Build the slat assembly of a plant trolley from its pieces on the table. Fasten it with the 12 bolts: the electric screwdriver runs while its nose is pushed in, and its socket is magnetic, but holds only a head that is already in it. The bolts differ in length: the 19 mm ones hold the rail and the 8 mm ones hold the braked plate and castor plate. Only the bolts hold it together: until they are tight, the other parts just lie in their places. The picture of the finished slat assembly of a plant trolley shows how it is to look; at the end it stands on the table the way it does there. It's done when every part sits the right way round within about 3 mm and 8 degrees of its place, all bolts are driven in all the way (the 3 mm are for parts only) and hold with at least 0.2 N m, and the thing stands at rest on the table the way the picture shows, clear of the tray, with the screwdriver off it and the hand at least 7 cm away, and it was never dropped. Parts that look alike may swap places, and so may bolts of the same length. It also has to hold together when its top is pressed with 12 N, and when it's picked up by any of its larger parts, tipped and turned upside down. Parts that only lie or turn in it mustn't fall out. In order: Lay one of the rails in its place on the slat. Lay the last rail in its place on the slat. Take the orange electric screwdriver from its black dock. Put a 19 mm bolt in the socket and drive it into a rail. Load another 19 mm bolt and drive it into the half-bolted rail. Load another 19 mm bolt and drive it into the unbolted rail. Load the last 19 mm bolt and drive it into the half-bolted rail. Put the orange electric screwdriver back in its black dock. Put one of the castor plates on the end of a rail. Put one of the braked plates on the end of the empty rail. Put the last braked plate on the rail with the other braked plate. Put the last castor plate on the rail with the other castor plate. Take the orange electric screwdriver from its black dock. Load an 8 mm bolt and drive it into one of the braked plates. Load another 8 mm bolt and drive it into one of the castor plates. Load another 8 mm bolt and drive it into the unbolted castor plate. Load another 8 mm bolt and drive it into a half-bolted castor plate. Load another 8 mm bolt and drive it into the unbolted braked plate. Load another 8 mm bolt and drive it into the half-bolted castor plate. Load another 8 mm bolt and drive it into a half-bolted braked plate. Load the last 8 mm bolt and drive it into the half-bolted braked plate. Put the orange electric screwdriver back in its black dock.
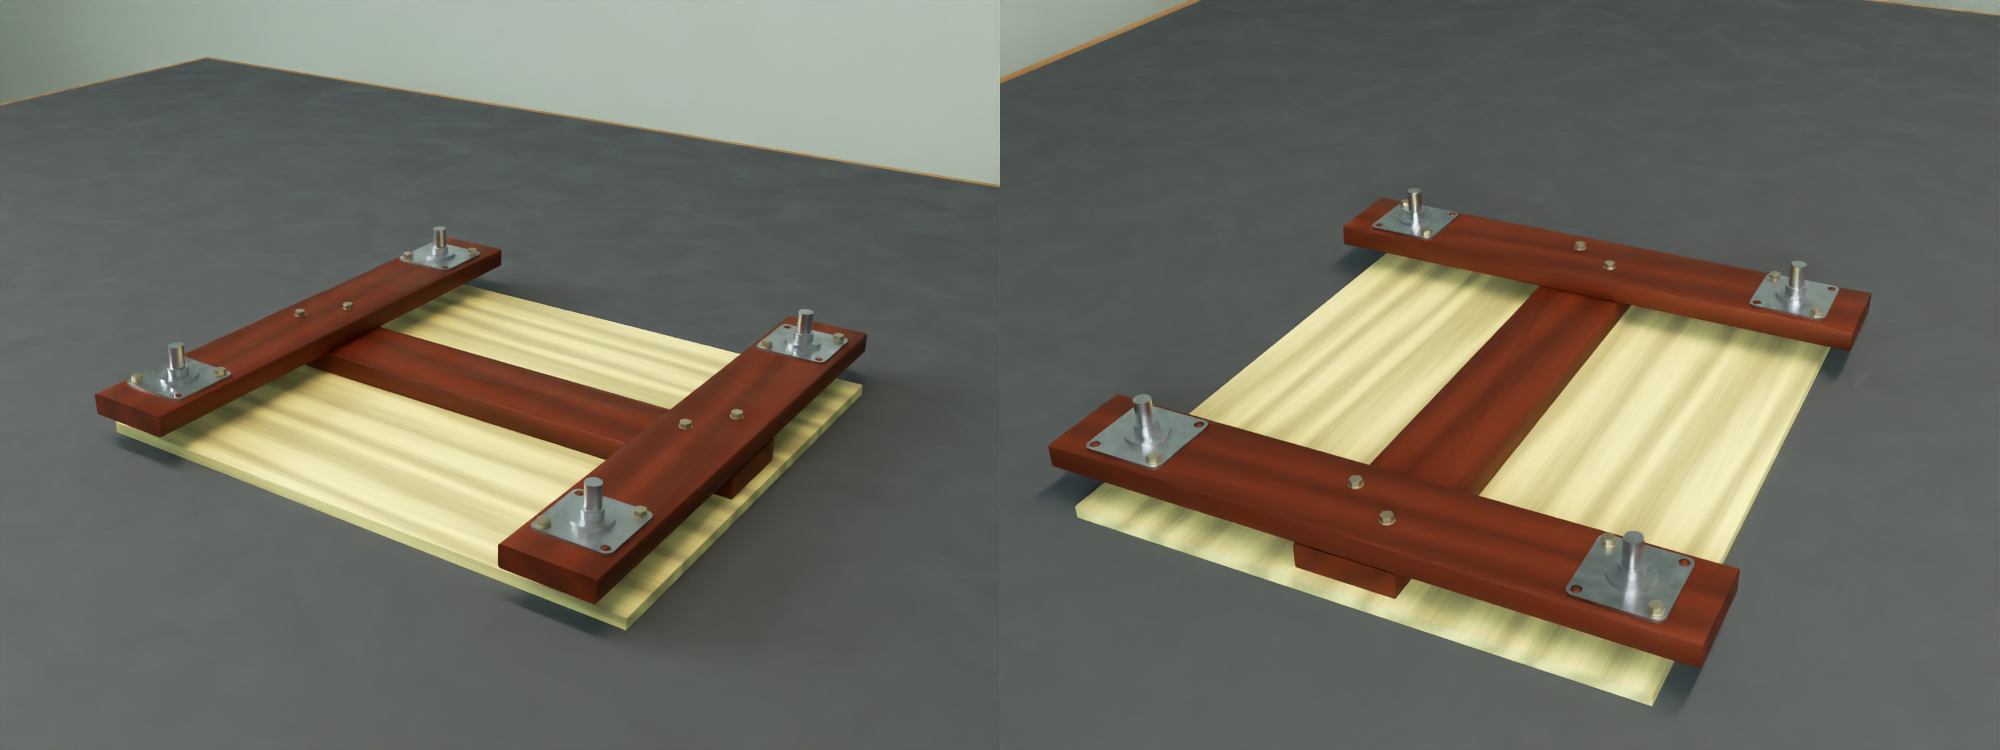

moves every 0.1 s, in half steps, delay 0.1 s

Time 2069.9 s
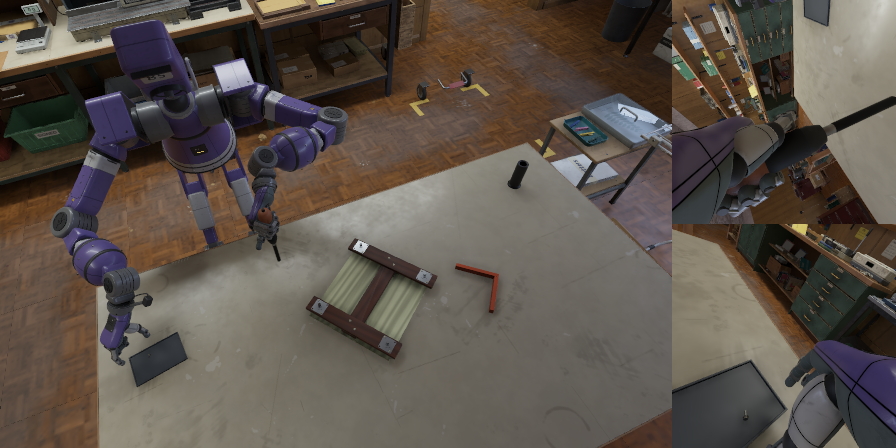C553 R343770349509599495450500414050t515502624i515591625m506543574r490540566e295722426 L457702392568533435571491570000t565404579i521470571m505474563r489475556e488696496

Rt501512484i501489484
Rt501509487i501491490
Rt501511492i501490496
Rt501510497i501490499
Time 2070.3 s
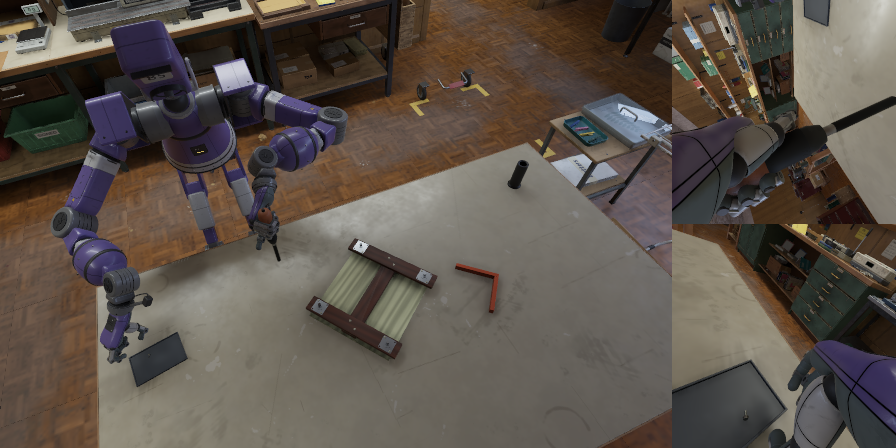C553 R343770349509599495450500414029t516516608i516576608m506543574r490540566e295722426 L457702392568533435571491570000t565404579i521470571m505474563r489475556e488696496

Rt501511499i501488500
Rt501508500i501495500
Rt501506500i501495500
Rt500504500i500497500
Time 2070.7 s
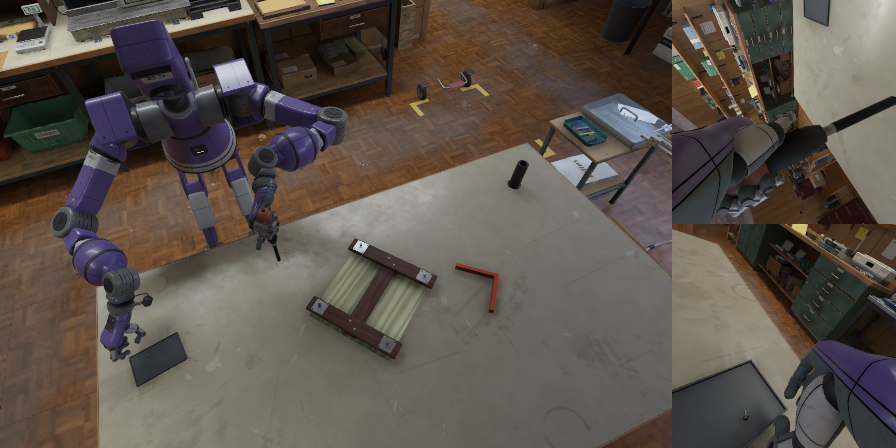C553 R343770349509599495450500414011t517528607i518565608m506543574r490540566e295722426 L457702392568533435571491570000t565404579i521470571m505474563r489475556e488696496

Rt499497500i500498499
Rt500498499i501495498m500500498r500500498
Rt500502498i501493497m500500497r500500497
Rt501505498i501492498m500500497r500500497
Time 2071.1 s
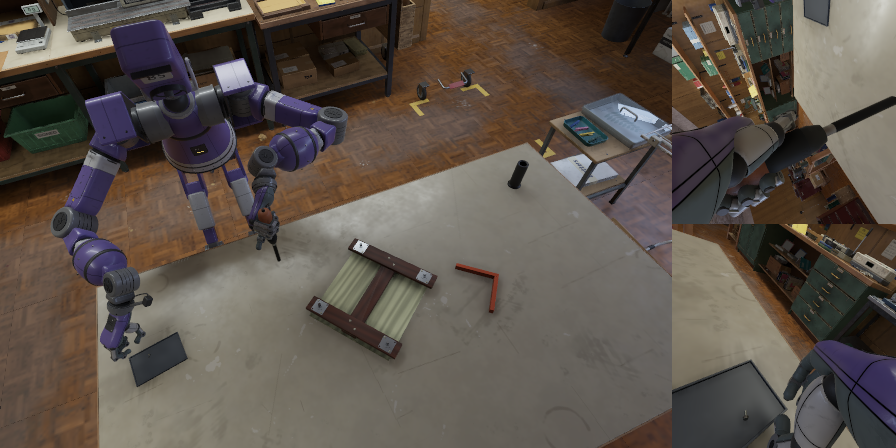C553 R343770349509599495450500414010t517528606i518562607m506543574r490540566e295722426 L457702392568533435571491570000t565404579i521470571m505474563r489475556e488696496

Rt501505498m500500497r500500497
Rt500500501i499505502m500500502r500500503
Rt500500501m500500502r500500503
Rt500500502
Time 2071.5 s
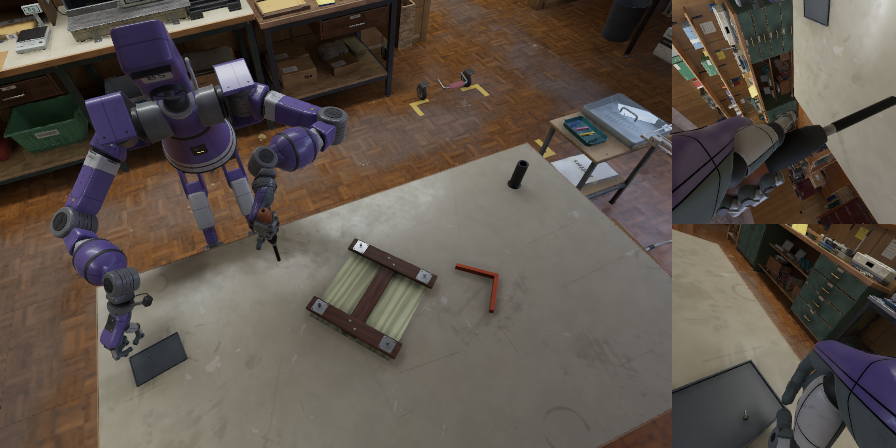C553 R343770349509599495450500414001t518533604i519556606m506543571r490540563e295722426 L457702392568533435571491570000t565404579i521470571m505474563r489475556e488696496

Rm500500502
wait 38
Ri500499501
Rt500503496i499499506
Rt500506492i499495514
Rt502509484i499490515
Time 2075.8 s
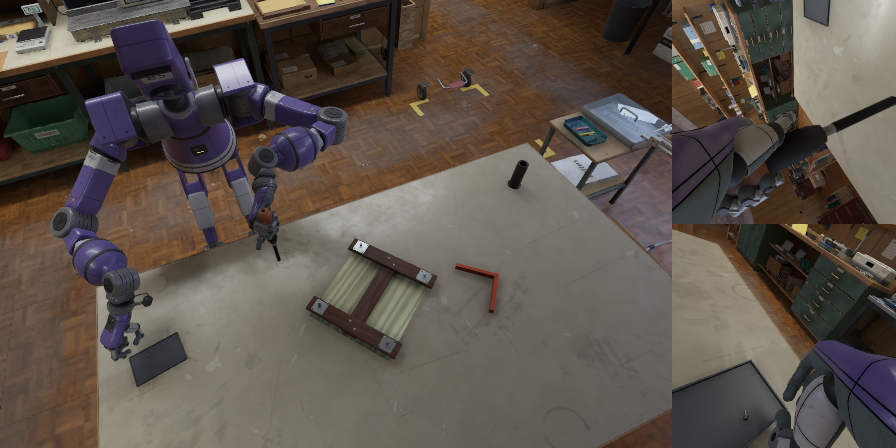C553 R343770349509599495450500414004t518534606i518561610m506543574r490540566e295722426 L457702392568533435571491570000t565404579i521470571m505474563r489475556e488696496

Rt503508482i500489510
Rt503505483i501491502
Rt501502491i501494499
Rt500501495i500496499
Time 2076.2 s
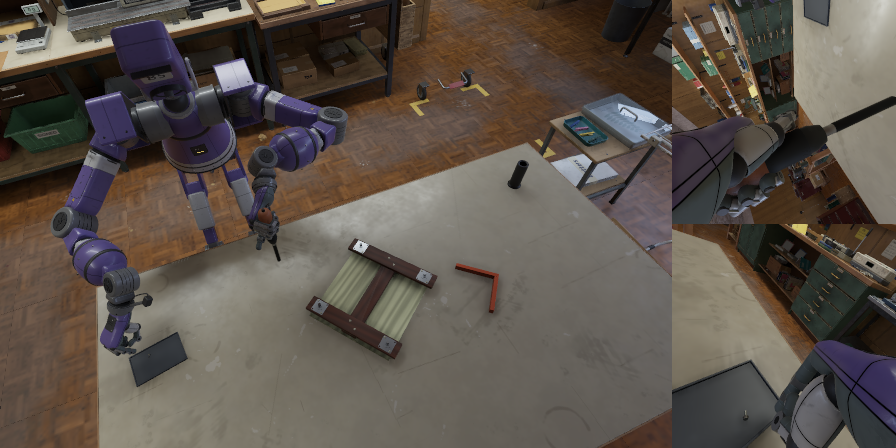C553 R343770349509599495450500414000t521543586i517552625m506543574r490540566e295722426 L457702392568533435571491570000t565404579i521470571m505474563r489475556e488696496

Rt500501497i500499500
Rt500500498i500499500
hold
hold
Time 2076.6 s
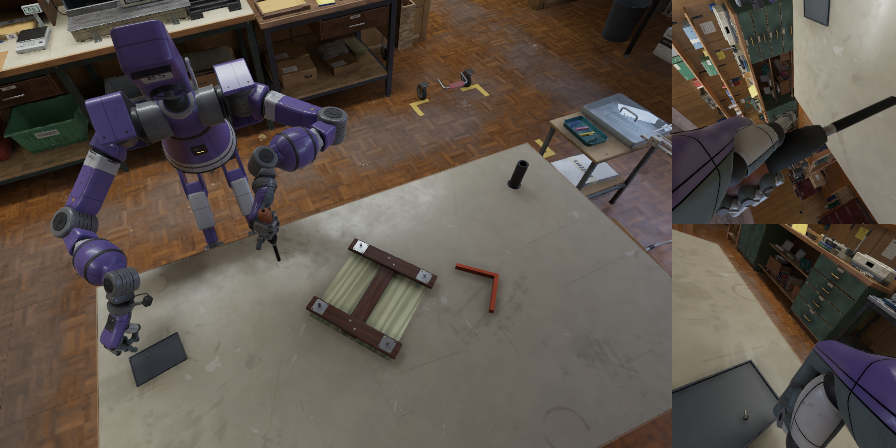C553 R343770349509599495450500414000t521544580i517548625m506543574r490540566e295722426 L457702392568533435571491570000t565404579i521470571m505474563r489475556e488696496

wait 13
R503500501
R511502499
R520506499
R532510497
R543512496
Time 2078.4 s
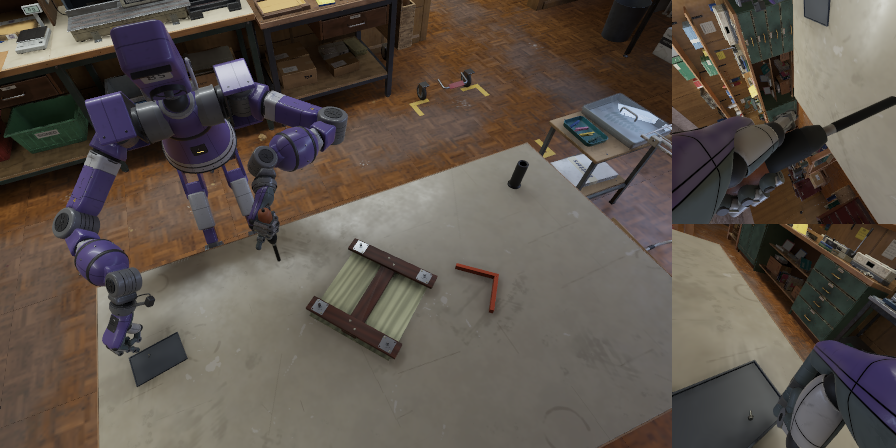C553 R344770349509599495450500414000t521544580i517548625m506543574r490540566e297723425 L457702392568533435571491570000t565404579i521470571m505474563r489475556e488696496

R538512496
R528512497
R513512500
R507514501
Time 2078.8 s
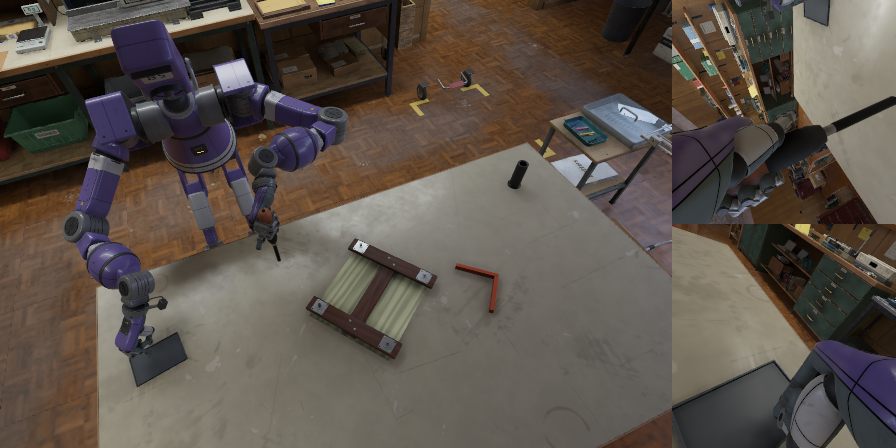C553 R352773348509599495450500414000t521544580i517548625m506543574r490540566e304725424 L458702392568533435571491570000t565404579i521470571m505474563r489475556e488696495

R500514500
R497510499
R496508502
R495504503
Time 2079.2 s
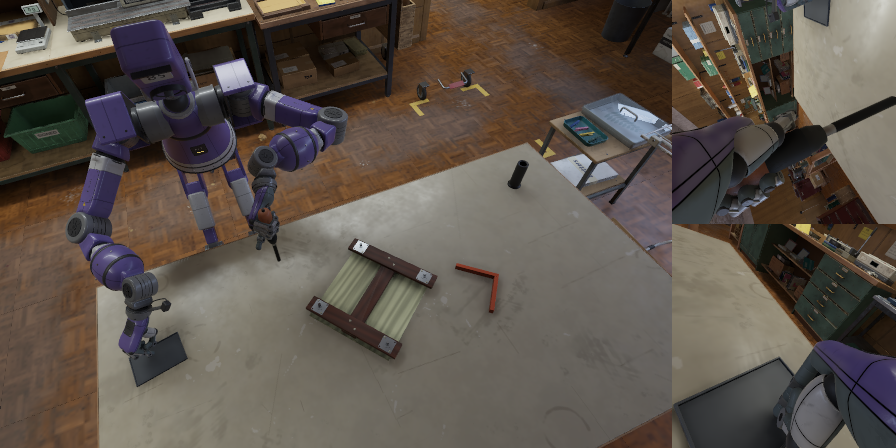C553 R353776348509599495450500414000t521544580i517548625m506543574r490540566e305726424 L457702392568533435571491570000t565404579i521470571m505474563r489475556e488696495

R493502504
R493500504
R493500504
R492500502
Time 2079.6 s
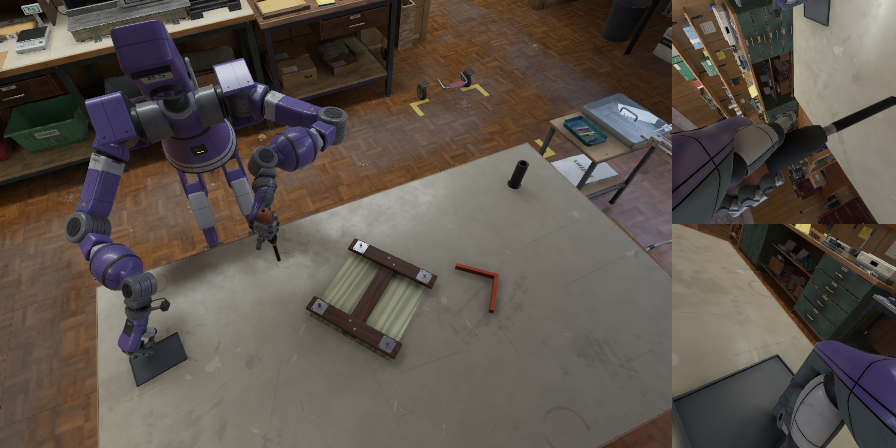C553 R352776349509599494450500414000t521544580i517548625m506543574r490540566e304726425 L457702392568533435571491570000t565404579i521470571m505474563r489475556e488696496

R491500500
R491498500
R493498499
R492500497
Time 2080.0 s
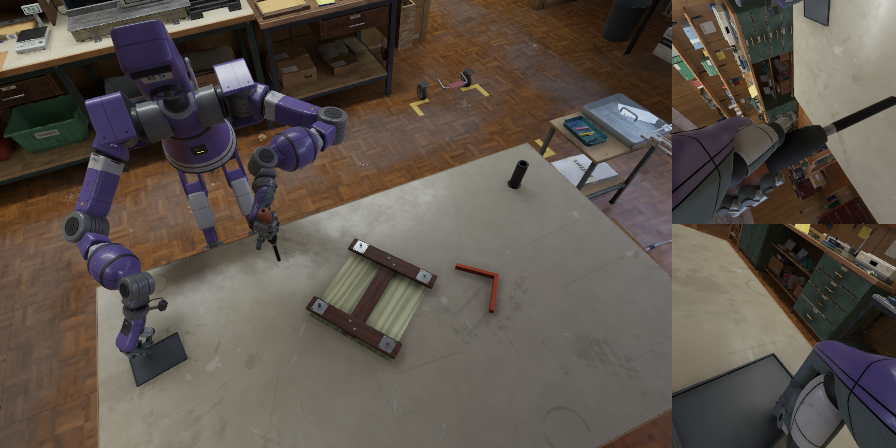C553 R350776349509599495450500414000t521544580i517548625m506543574r490540566e302726425 L457702392568533435571491570000t565404579i521470571m505474563r489475556e488696496

R492502497
R495500498
R498494501
R499486503
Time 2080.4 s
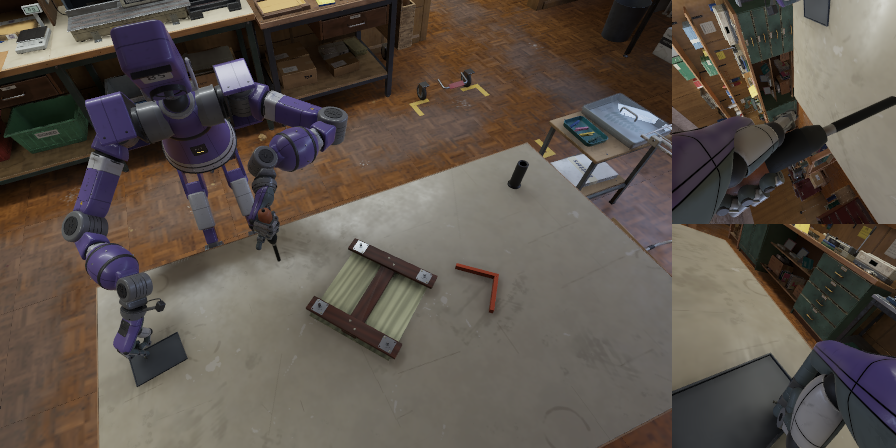C553 R349777348509599495450500413000t521544580i517548625m506543574r490540566e301726425 L457702392568533435571491570000t565404579i521470571m505474563r489475556e488696496

R501484502
R501484502
R496488502e494488497
R490490498500502500500
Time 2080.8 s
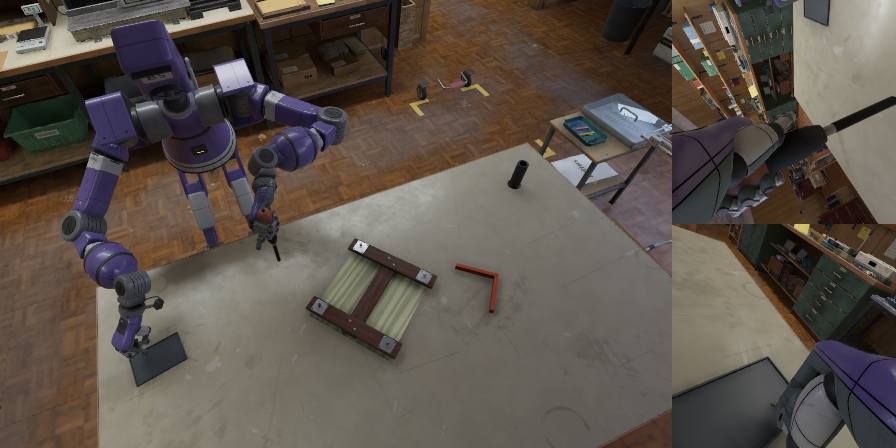C553 R349774349509599495450500414000t521544580i517548625m506543574r490540566e301725425 L457702392568533435571491570000t565404579i521470571m505474563r489475556e488696496

R482488496
R478488496501502502500
R482490496500502500500
R489492497500502500500
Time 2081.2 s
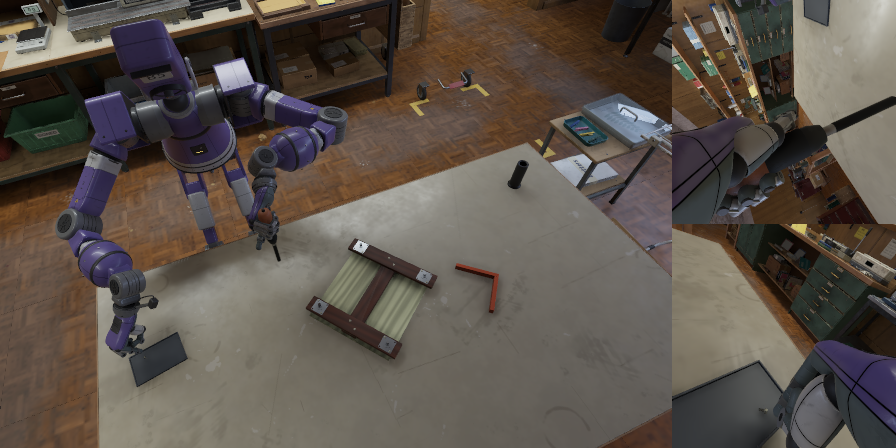C553 R346771348509599494449500414000t521544580i517548625m506543574r490540566e298723425 L457702392568533435571491570000t565404579i521470571m505474563r489475556e488696496

hold
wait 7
Rt500500503i499504501
Rt499499517i498519504
Rt497481538i498535504
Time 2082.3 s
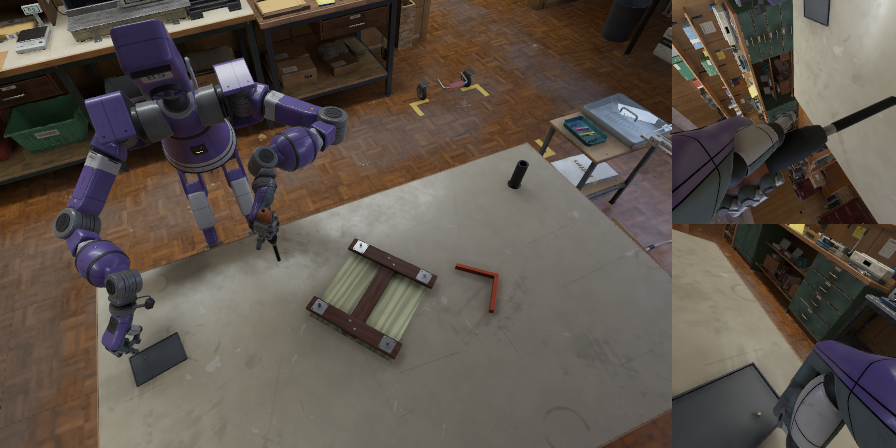C553 R344770348508600494448500415000t521544581i517548625m506543574r490540566e298723425 L457702392568533435571491570000t565404579i521470571m505474563r489475556e488696496

Rt495453540i499546500
Rt496449526i500540496
hold
Rt499483497i500513496
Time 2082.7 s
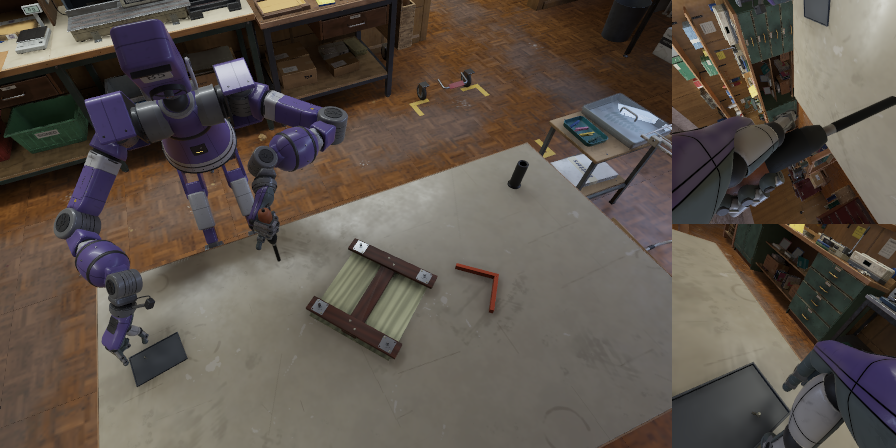C553 R344770348508600494448500415035t517516624i515587628m506543574r490540566e298723425 L457702392568533435571491570000t565404579i521470571m505474563r489475556e488696496

Ri500506498
hold
hold
Rt500499500
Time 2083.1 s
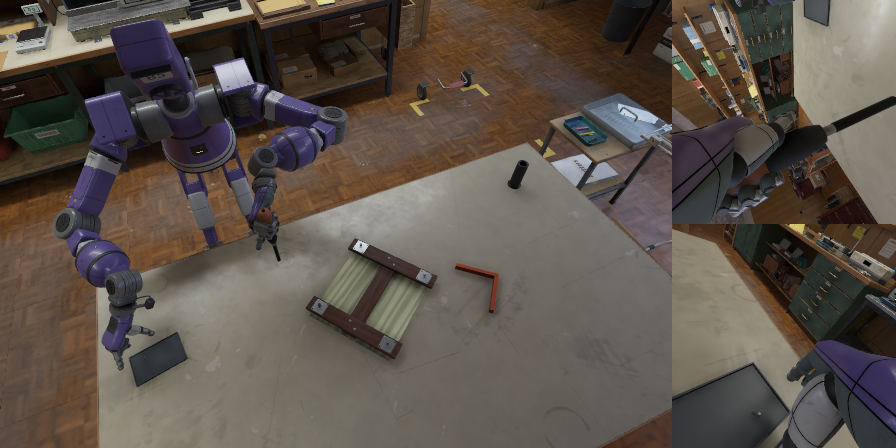C553 R344770348508600494448500415070t515489623i515603625m506543574r490540566e298723425 L457702392568533435571491570000t565404579i521470571m505474563r489475556e488696496

Rt500503501i500499500
Rt500513502i500493501
Rt500516500i500488501
Rt500514496i500491499
Rt500511490
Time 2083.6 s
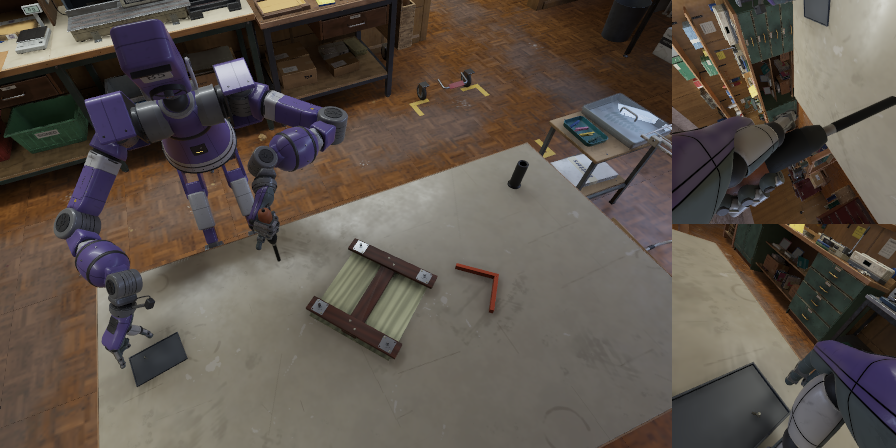C553 R344770348508600494448500415055t515499624i515595627m506543574r490540566e298723425 L457702392568533435571491570000t565404579i521470571m505474563r489475556e488696496

Rt501512484i500494491
Rt501510486i500489483
Rt501512491i501489484
Rt501510497i501491490
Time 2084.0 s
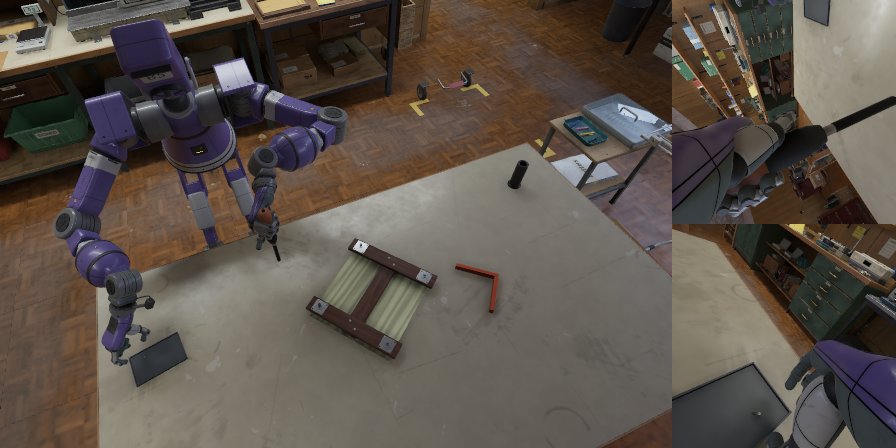C553 R344770348508600494448500415033t516515609i515583617m506543574r490540566e298723425 L457702392568533435571491570000t565404579i521470571m505474563r489475556e488696496

Rt501512499i501490497
Ri501489500
Ri501488500
Rt500503500i501495500
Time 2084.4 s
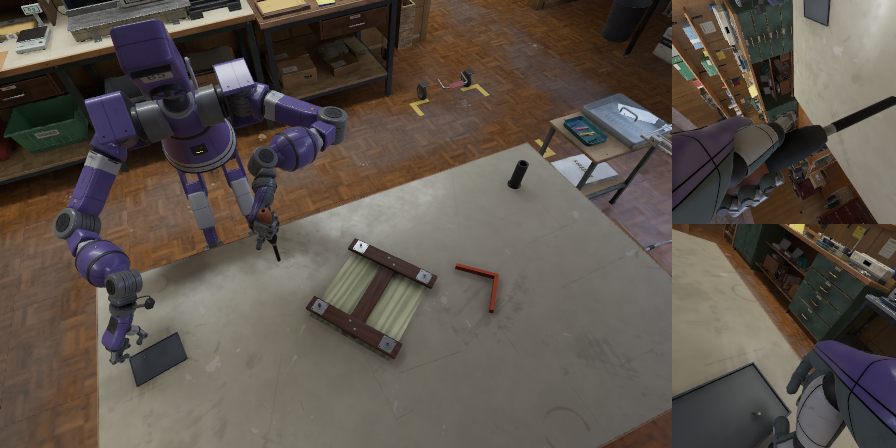C553 R344770348508600494448500415014t517528606i517570608m506543574r490540566e298723425 L457702392568533435571491570000t565404579i521470571m505474563r489475556e488696496

Rt500504500i501495500
Rt499496500i500498499m500500499
Rt500498499i501494498m500500497r500501498
Rt500502498i501492497r500500497
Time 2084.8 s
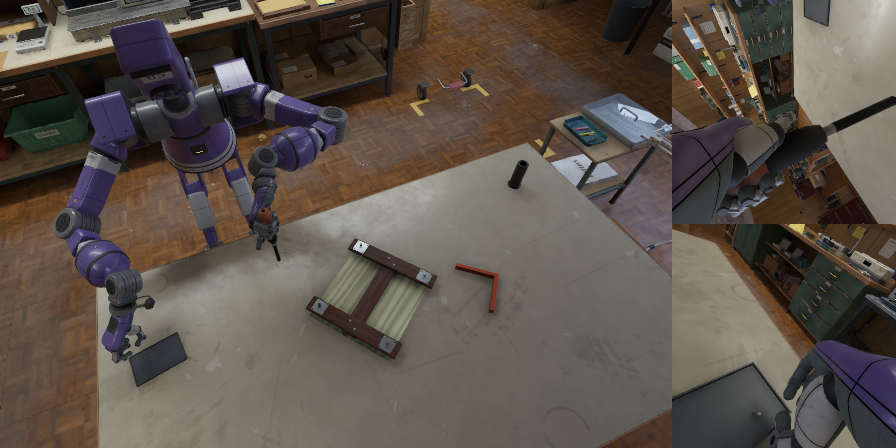C553 R344770348508600494448500415007t517531606i518562608m506543574r490540566e298723425 L457702392568533435571491570000t565404579i521470571m505474563r489475556e488696496

Rt501505498m500500497r500500497
Rt501505498m500500497r500500497
Rt500501502i499505503m500500502r500500503
Rt500500502i499506503m500500502
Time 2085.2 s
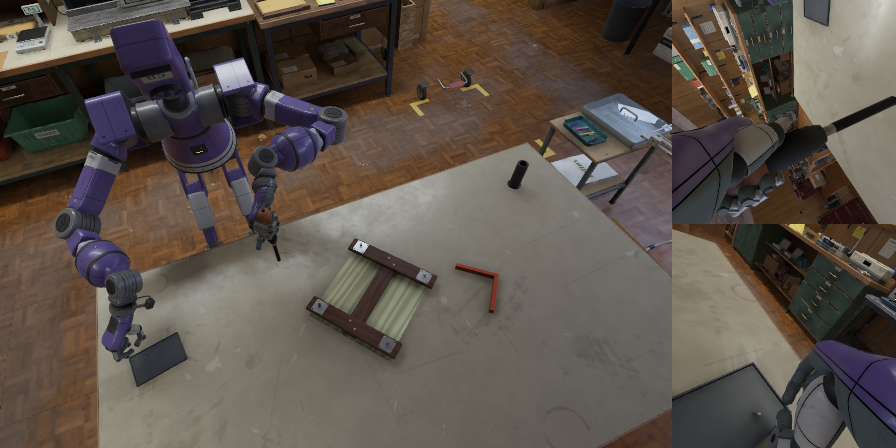C553 R344770348508600494448500415001t518533604i519555605m506543570r490540562e298723425 L457702392568533435571491570000t565404579i521470571m505474563r489475556e488696496

Rm500501503
Rm500500502
Rm500500502
hold
hold
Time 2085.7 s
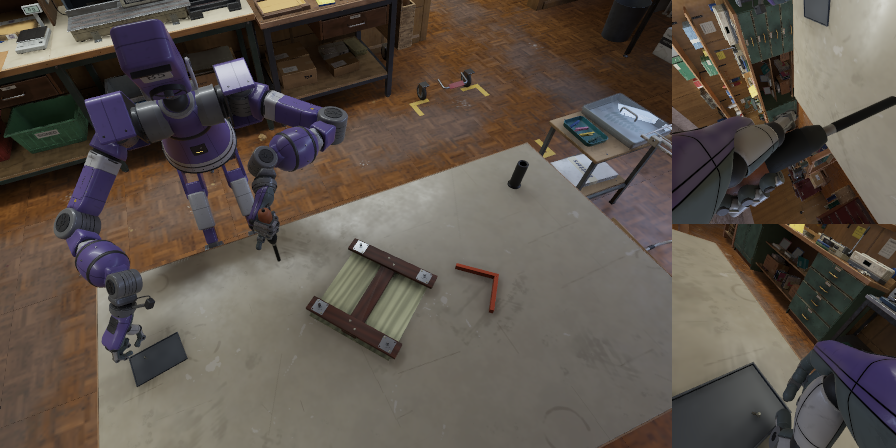C553 R344770348508600494448500415004t518533606i518561608m507543574r490540566e298723425 L457702392568533435571491570000t565404579i521470571m505474563r489475556e488696496

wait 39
R500502500500498500500
R504506498500496500500
R509512495500490500500t500501500i500498499
R512520493500484500500t500504499i500496498m500500498r500500498
R514524493500482500500t500506498i501494498m500500497r500500497
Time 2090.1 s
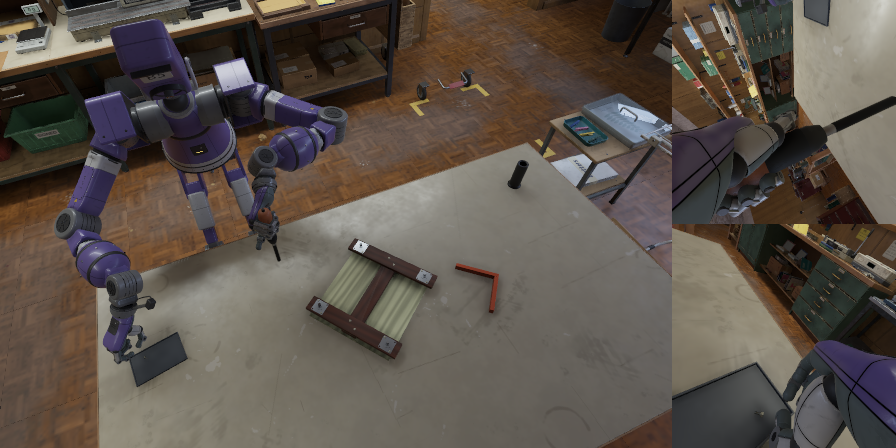C553 R345771347508600495451500413004t518533606i518561608m507543574r490540566e298723425 L457702392568533435571491570000t565404579i521470571m505474563r489475556e488696496

R516522492500482500500t500506497i501494497m500500497r500500497
R514520493499484498500t500503499i500497499m500500497r500500497
R512520493499486498500t500503499i500498499m500500497r500500497
R507518496500490500500t500496503i499504503m500500502r500500503
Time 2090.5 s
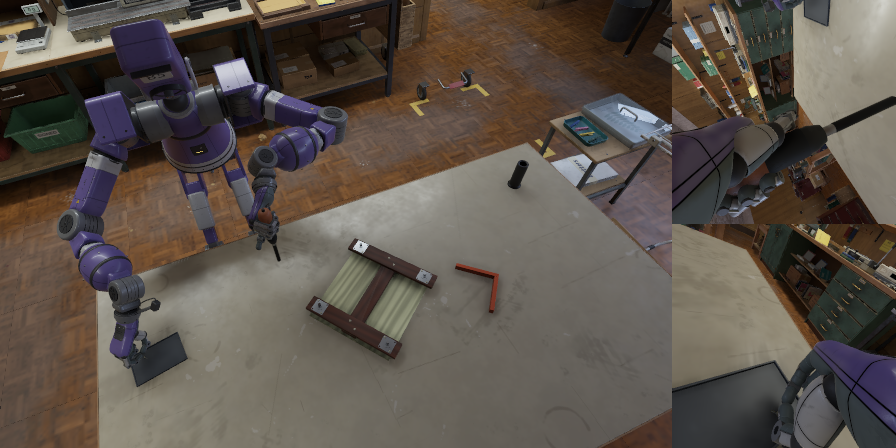C553 R348776346509600496463500407000t518540604i519554605m507543571r490540563e299724425 L457702392568533435571491570000t565404579i521470571m505474563r489475556e488696496

R505516497m499501504
R502514499
R500510500m500500502r500500502
R500504500
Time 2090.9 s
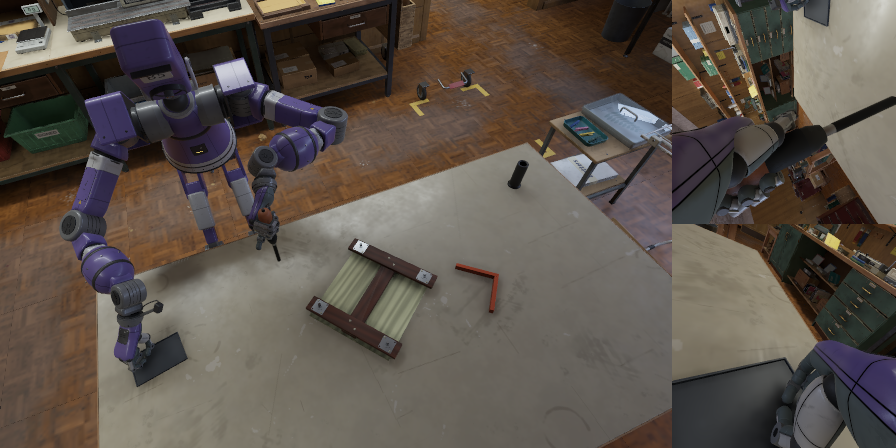C553 R349780345509600497467500406000t518536606i518558608m506544573r490540565e301725425 L457702392568533435571491570000t565404579i521470571m505474563r489475556e488696496

R500502500m500500501
hold
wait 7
R500502500
hold
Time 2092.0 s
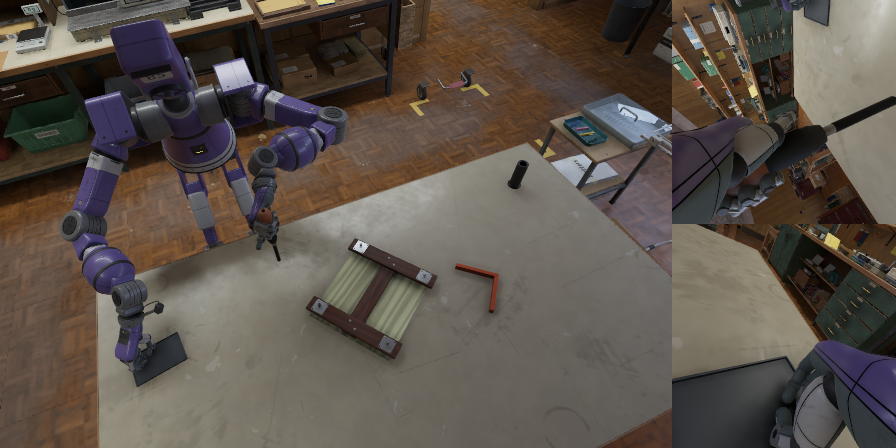C553 R349781345509600497467500406001t518536607i518559608m506544574r490540566e301725425 L457702392568533435571491570000t565404579i521470571m505474563r489475556e488696496

R500502500
hold
R498502501
hold
R496502502
R496502502
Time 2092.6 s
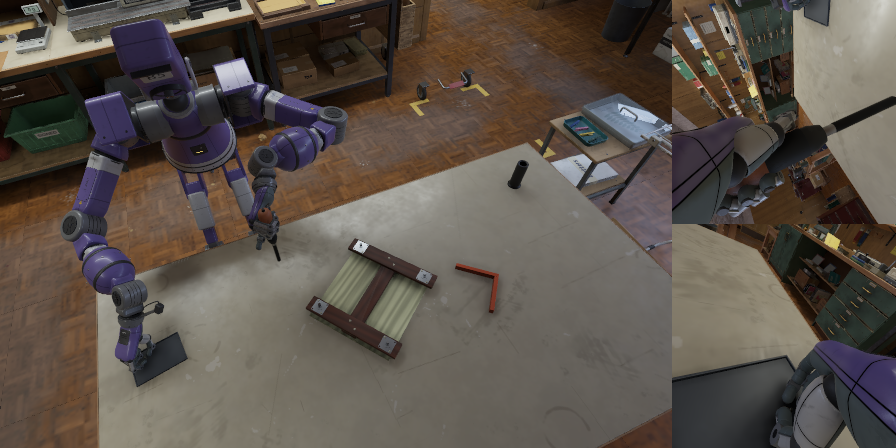C553 R349781345509599496467500406000t518536607i518558608m506544574r490540566e301726425 L457702392568533435571491570000t565404579i521470571m505474563r489475556e488696496

R496502502
hold
Rt500504500i501495500
hold
Ri501495500
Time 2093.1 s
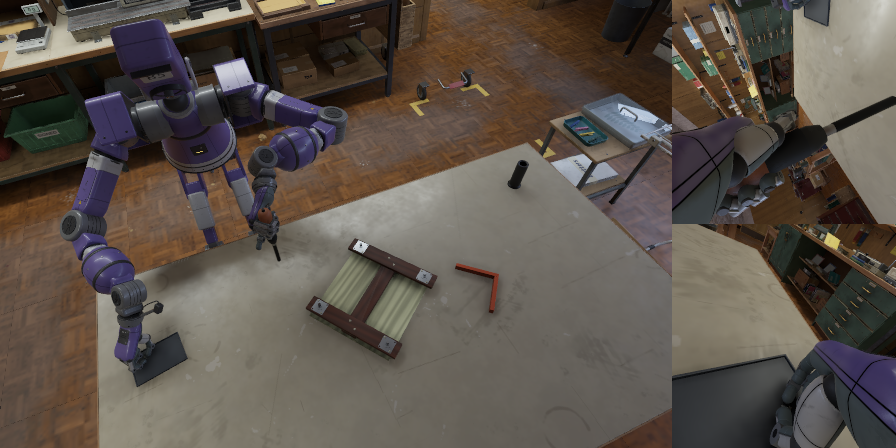C553 R349781345509600496467500406000t518536606i518558608m506544574r490540566e300726426 L457702392568533435571491570000t565404579i521470571m505474563r489475556e488696496

R500502500t499503500i500496500
Rt500503500i500501500
Rt500499500i500499500
Rt500501498i500497498m500500499r500500499
